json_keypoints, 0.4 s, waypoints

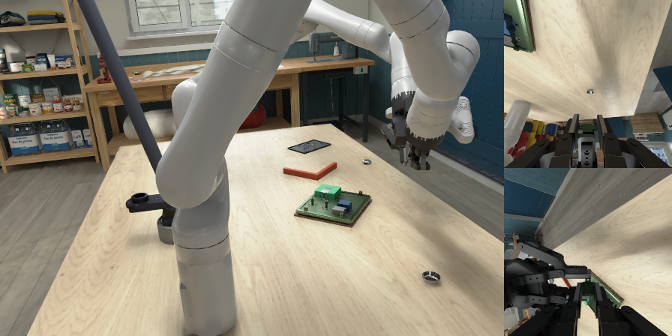R 535 -154 956, 25 66 -71, -24 -66 -71, 17. L 550 -118 945, -24 -67 -71, 94 -34 0, 26. Camera 71 -945 1265, 12 93 -34, 99 -16 -7
{"right": {"points": [504.7, -234.0, 1040.9, 538.9, -142.3, 969.1, 530.2, -166.6, 943.2]}, "left": {"points": [578.3, -37.7, 1029.5, 571.3, -125.5, 944.8, 527.9, -109.7, 944.6]}}

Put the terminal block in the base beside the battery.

{"right": {"points": [505.4, -234.2, 1041.8, 537.8, -144.9, 967.1, 530.8, -164.5, 946.3]}, "left": {"points": [578.4, -38.0, 1029.4, 576.5, -127.6, 944.7, 522.6, -107.9, 944.4]}}
